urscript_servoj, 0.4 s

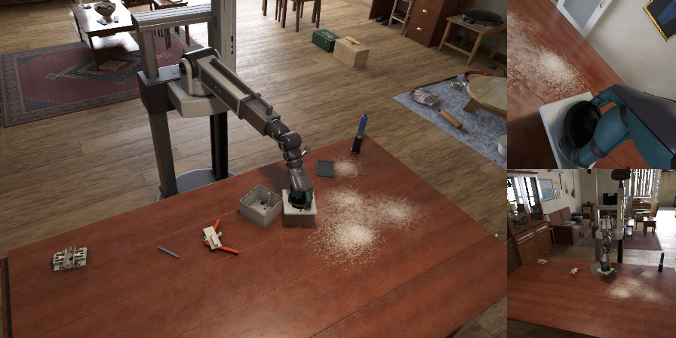R joints -11 82 111 -13 -47 14, 731 119 889, -1 -8 -100, 100 3 -1, 82, tips 15 -4 122, 24 93 122, 6 94 124, -8 29 64, -17 31 56. Torso joints 678. Base. Camera 1515 -552 1919, -65 38 -66, 48 88 3
servoj([-0.1983, 1.4240, 0.111, -0.2208, -0.8165, 0.2401])
rq_move(30)
set_thumb([0.015, -0.004, 0.122])
set_index([0.024, 0.093, 0.122])
set_middle([0.006, 0.094, 0.124])
set_ring([-0.008, 0.029, 0.064])
set_little([-0.017, 0.031, 0.056])
set_torso([0.678])
set_base([0.000, 0.000, 0.0000])

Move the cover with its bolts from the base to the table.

servoj([-0.2751, 1.4002, 0.133, -0.4390, -0.8922, 0.6274])
rq_move(71)
set_thumb([0.017, 0.032, 0.120])
set_index([0.022, 0.070, 0.123])
set_middle([0.007, 0.083, 0.124])
set_ring([-0.008, 0.029, 0.063])
set_little([-0.017, 0.031, 0.057])
